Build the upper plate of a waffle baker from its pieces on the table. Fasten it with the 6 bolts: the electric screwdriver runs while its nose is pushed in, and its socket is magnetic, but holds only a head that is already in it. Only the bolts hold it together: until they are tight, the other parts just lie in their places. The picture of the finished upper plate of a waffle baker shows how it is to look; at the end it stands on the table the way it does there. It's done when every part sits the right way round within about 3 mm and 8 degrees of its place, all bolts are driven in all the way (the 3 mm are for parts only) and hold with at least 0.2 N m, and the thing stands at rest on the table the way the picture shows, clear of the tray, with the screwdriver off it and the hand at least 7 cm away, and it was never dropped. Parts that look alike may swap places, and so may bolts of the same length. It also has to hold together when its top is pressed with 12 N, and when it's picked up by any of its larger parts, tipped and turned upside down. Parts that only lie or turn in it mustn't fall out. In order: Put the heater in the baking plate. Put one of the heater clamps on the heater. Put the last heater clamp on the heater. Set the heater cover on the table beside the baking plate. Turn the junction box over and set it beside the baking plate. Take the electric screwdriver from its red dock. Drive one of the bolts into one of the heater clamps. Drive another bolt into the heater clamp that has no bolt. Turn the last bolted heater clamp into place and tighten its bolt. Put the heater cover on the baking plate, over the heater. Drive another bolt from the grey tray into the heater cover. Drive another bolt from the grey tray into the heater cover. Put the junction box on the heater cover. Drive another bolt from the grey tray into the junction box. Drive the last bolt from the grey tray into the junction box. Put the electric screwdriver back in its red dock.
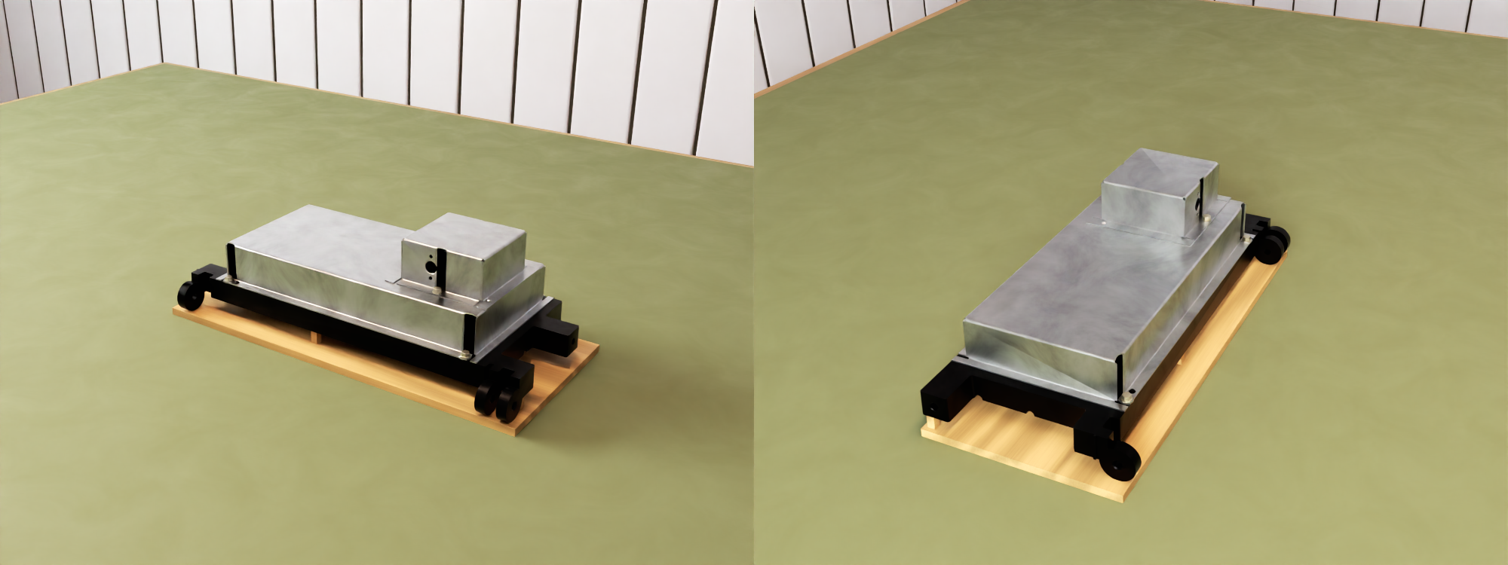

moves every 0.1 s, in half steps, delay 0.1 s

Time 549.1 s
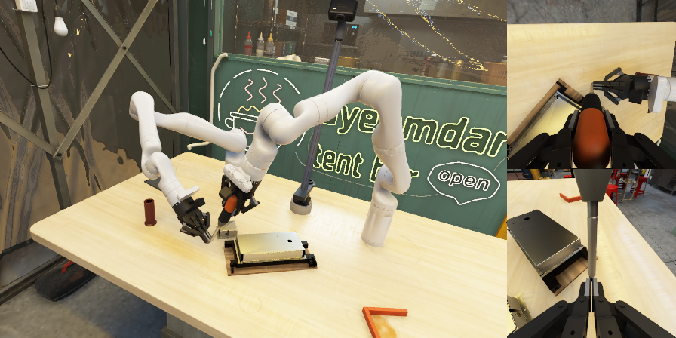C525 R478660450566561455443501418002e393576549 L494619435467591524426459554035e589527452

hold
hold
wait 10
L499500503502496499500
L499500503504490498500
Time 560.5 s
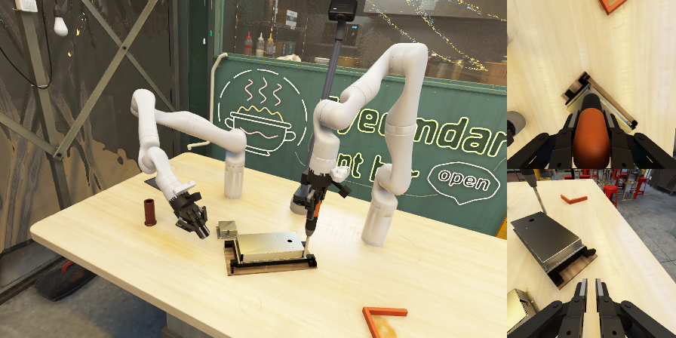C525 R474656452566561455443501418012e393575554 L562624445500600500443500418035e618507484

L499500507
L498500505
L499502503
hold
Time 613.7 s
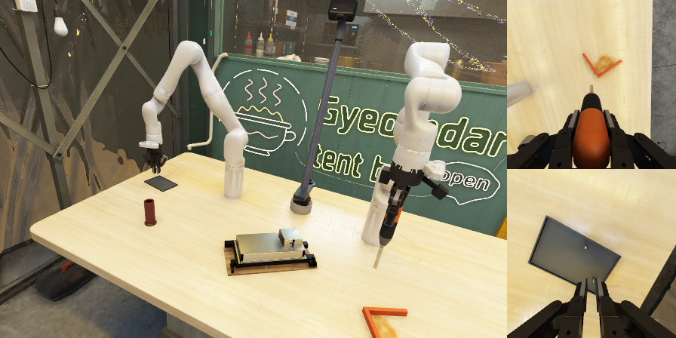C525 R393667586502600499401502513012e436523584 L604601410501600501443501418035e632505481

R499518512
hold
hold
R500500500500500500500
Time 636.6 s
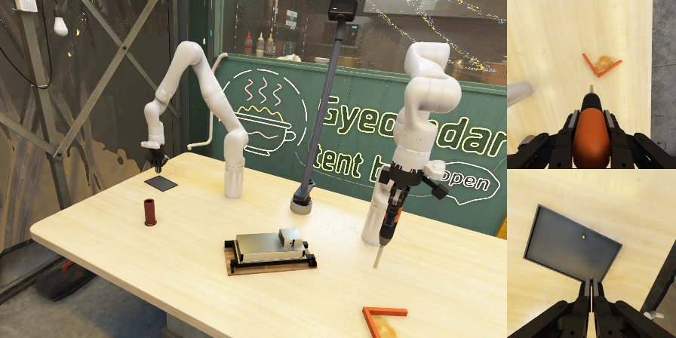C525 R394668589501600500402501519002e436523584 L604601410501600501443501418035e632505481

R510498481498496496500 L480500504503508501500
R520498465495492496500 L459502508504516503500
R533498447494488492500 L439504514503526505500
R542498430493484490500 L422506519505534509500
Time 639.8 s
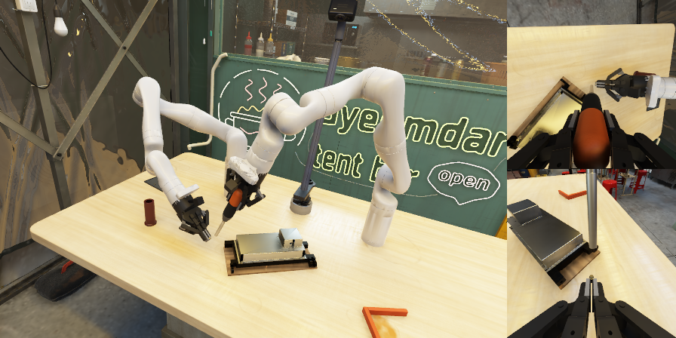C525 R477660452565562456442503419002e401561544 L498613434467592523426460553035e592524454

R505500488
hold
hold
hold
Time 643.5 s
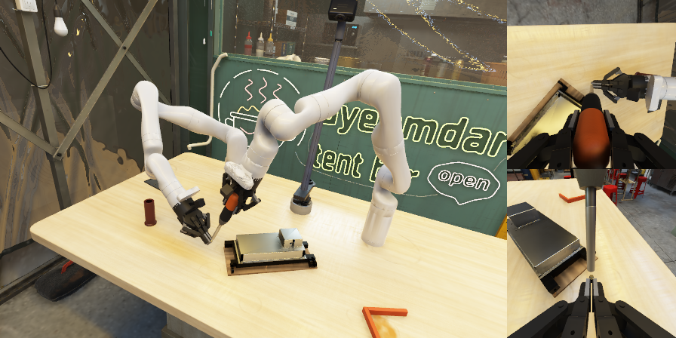C525 R478660449566560455443501418002e399564542 L495617435468592523426460553035e589526453

L498502501
L499500498
L499498498
hold
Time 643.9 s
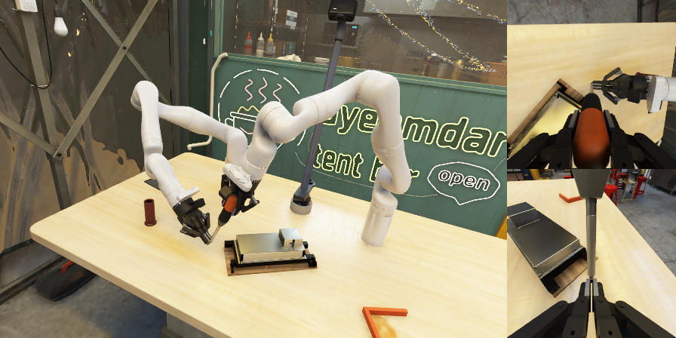C525 R478660449566560455443501418002e399564542 L494618435467592523426460553035e589527453

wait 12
L500500500
hold
L501502502
L499502503
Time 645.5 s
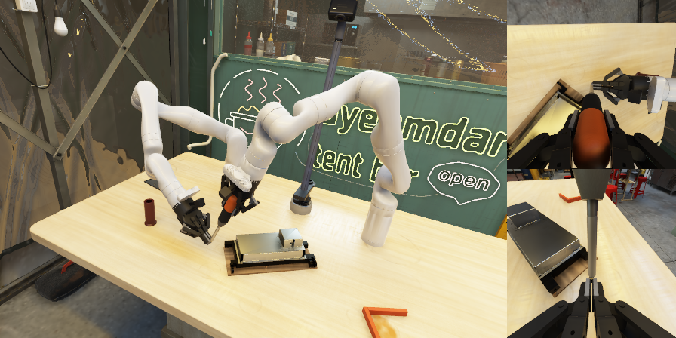C525 R478660449566560455443501418002e399564542 L494618435467592523426460553035e588527453

L499502503
hold
L500500500
L500500500
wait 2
L500500500
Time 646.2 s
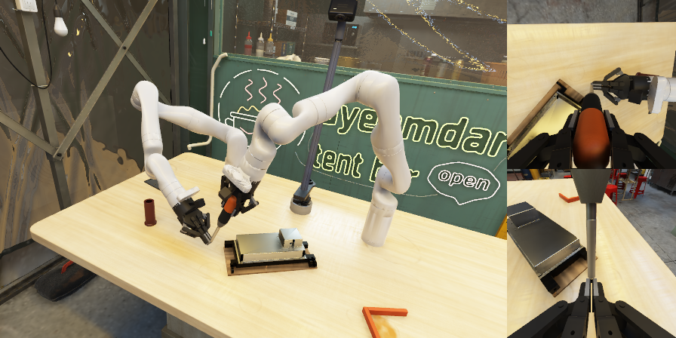C525 R478661449566560455443501418002e399564542 L494619435467592523426460553035e588527453

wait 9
L500500500500498500500
L500498500502492499500
L498498501505484497500
L498496501509474495500
L498494501511464492500
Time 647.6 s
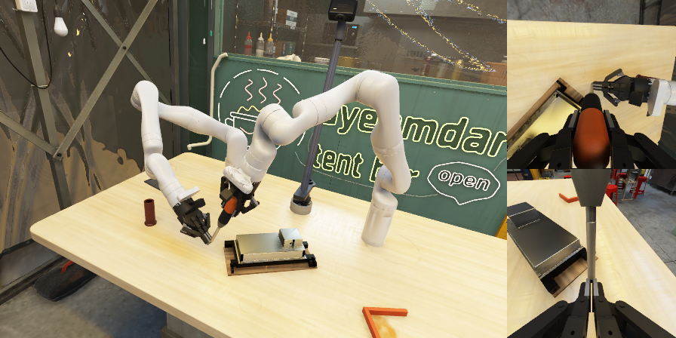C525 R478660449566560455443501418002e399564542 L494620435467592523422460548035e588527454

R501500502 L500494500515454490500
L500494500517450489500
L500494500517448489500e491496523
L498494501517448489500
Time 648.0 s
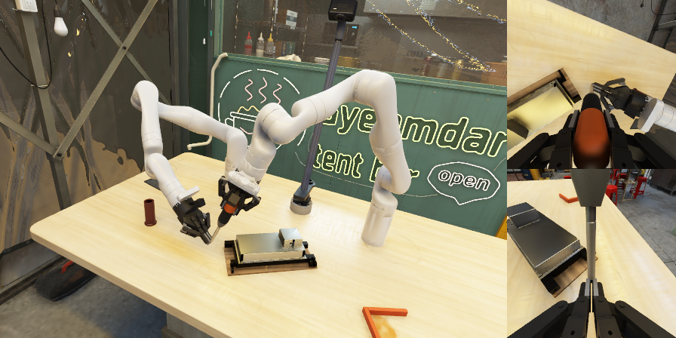C525 R478660449566560455443501418002e399564542 L495620435467592523409463518035e587526456

L498494501516448487500
L498496501517448489500
L497496499517448489500
L497496499517448489500
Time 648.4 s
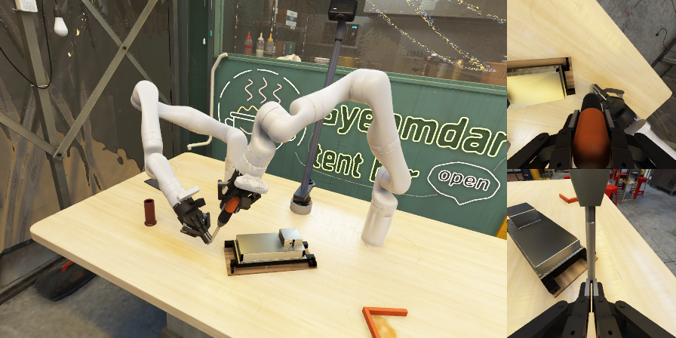C525 R478660449566560455443501418002e399564542 L495619436467592522407472477035e585526460

L498496501516450487500
L500496500515448490500
L500496500515448490500
R500500500 L499496498517450489500
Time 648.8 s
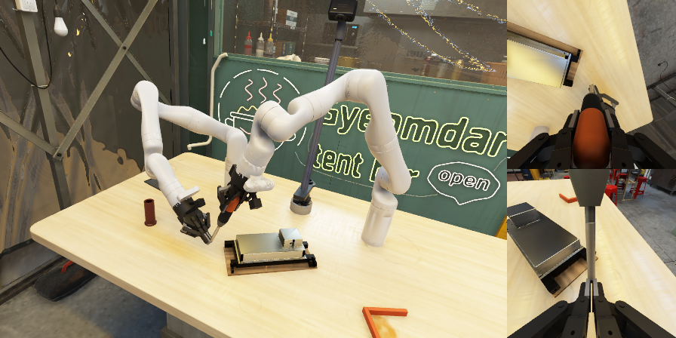C525 R478660449566560455443501418002e399564542 L495620437468592522420486442035e583526463

L497498499514456488500
L499498498510464493500
L500498500506474495500
L500498500504484498500
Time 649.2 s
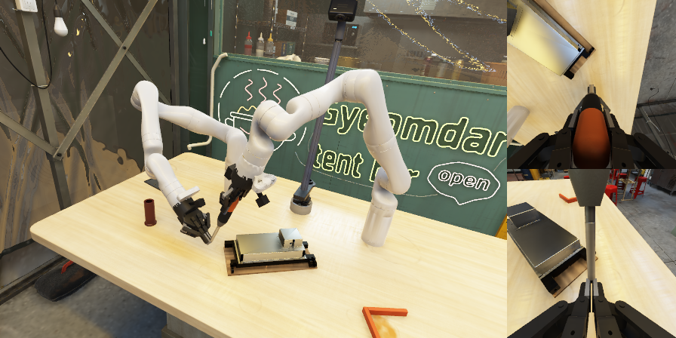C525 R478660449566560455443501418002e399564542 L495619437468592521440498420035e581527465

L499498498502492499500
hold
hold
hold
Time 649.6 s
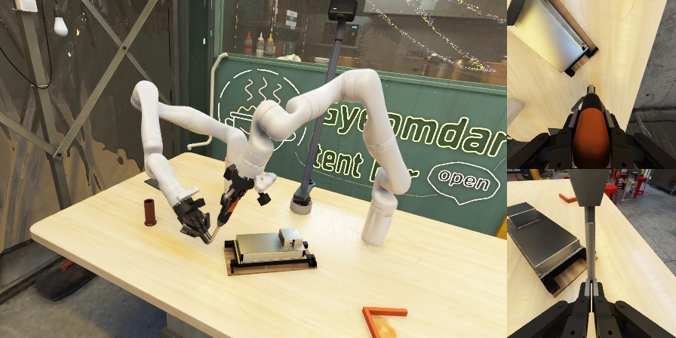C525 R478660449566560455443501418002e399564542 L495619437468592521449502414035e581527466

hold
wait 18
R500502500500500500506
hold
hold
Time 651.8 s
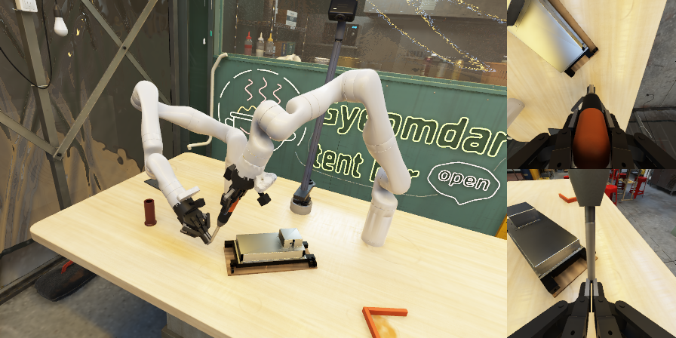C525 R478660449566560455443501418002e399564542 L495620437468592521448502414035e581527466

R500500500
L501496502
L503492501
L504488498
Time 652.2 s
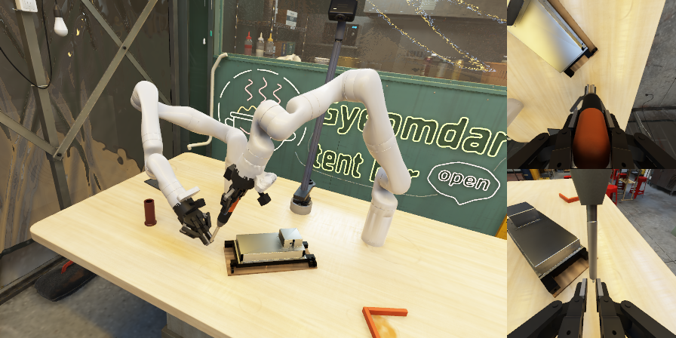C525 R478661449566560455443501418012e399564542 L495619437468593521449501414035e581527466

R498498501 L507482496500500500500
R495494503 L518478495499500498500
R488488511501500502500 L534474500497500495500
R479484520504502500500 L553474506495502491500
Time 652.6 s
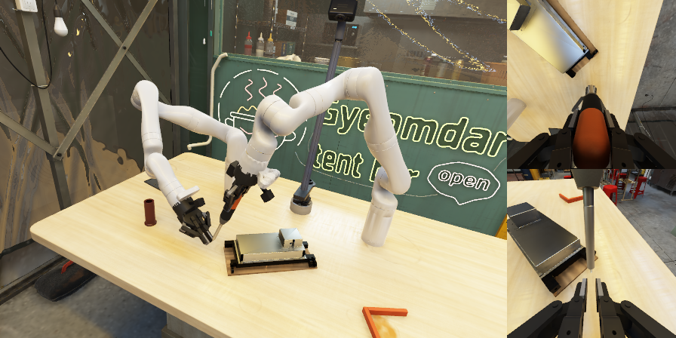C525 R477660450566560455442501418012e399564543 L498616436469593520449501414035e583525466

R468480537509506500500 L576480516492504489500
R455478553516512501500e531434547 L592482517488504486500
R447474571523516501500 L604484518489502483500
R442476583530520500500 L610484519488502481500
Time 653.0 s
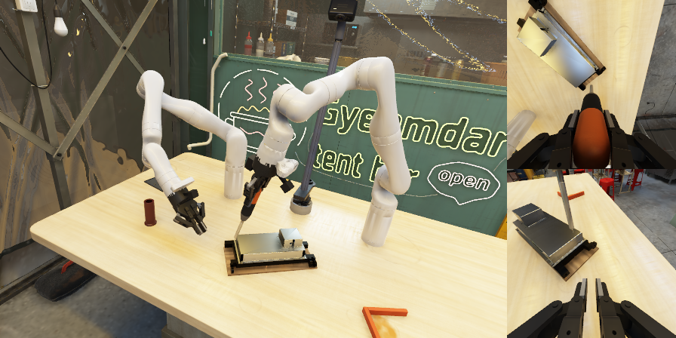C525 R470655459562565456438507422012e403555550 L514612439478596514447500415035e592518473

R436480590532524501500 L614484524487504480500
R439482591534526500497 L611484527487506480500
R439482591535526502500 L606490526488504481500
R438484593533526503500 L594498521491502482500
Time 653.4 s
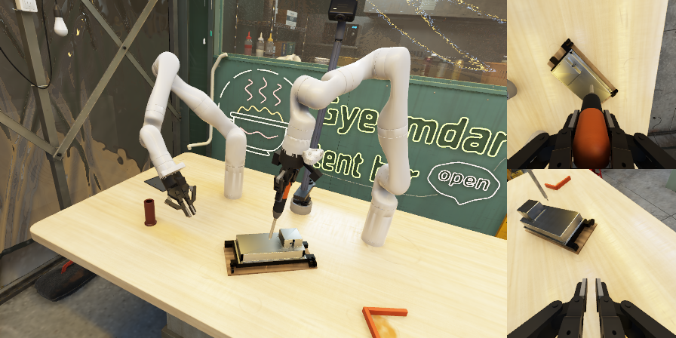C525 R457651477554574461425523439011e416537561 L538609444491599505445500417035e606511482

R437486594531528504500 L574510516493502486500
R436490597531530504500 L552522513494502489500
R437492599530530505500 L528528510
R435498600531530507500 L511526508
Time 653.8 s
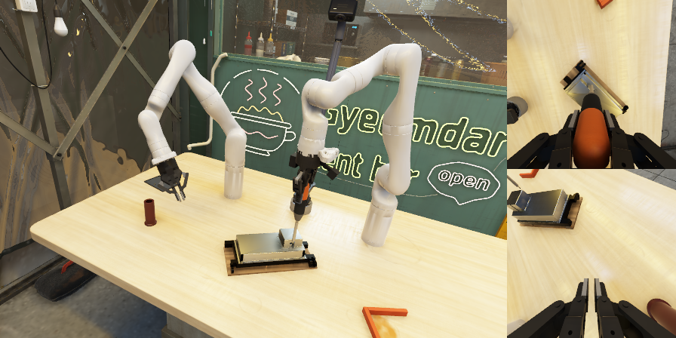C525 R445648494546583467414531459008e431524568 L551611447499600501444500417035e615508486

R434502598529532507503 L500520504
R430506595529532507503 L499512503
R431508597527534508503 L498504501
R437508594525532509496
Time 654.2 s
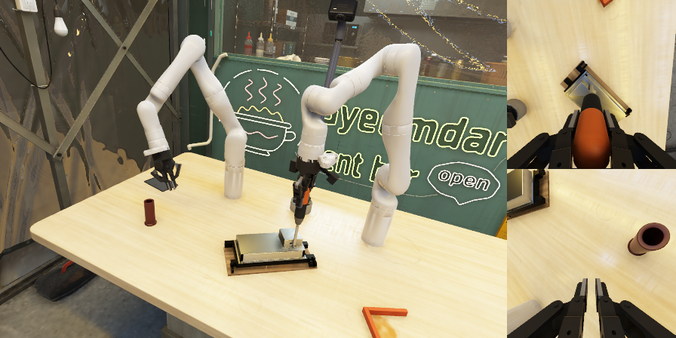C525 R429648517534591476406532490011e442517570 L552616448500600500444500417035e614508486

R438512593523534510500
R436520590523534510500
R437530587522534511500
R436538585520532512500
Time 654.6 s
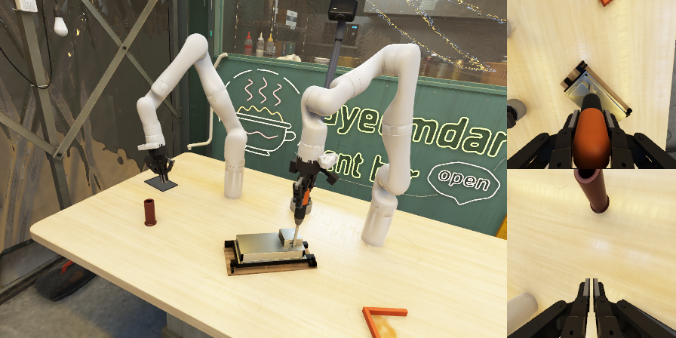C525 R418651534524596483405527516004e445515571 L552616448500600500444500417035e614508486

R440544588518532513500
R443546589518534513500
R444544588516534514500
R446542582515532515495 L500498500499500498500
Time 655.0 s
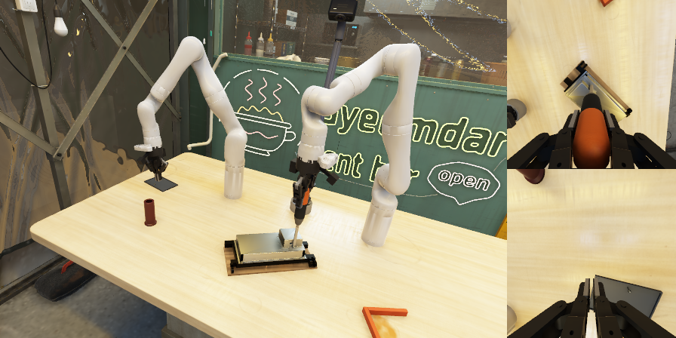C525 R404661554512599492412514545004e441518571 L552616448500600500444500417035e614508486

R452542573514526513500
R460540557510522511500
R472536537506514508500
R483528523505508506500
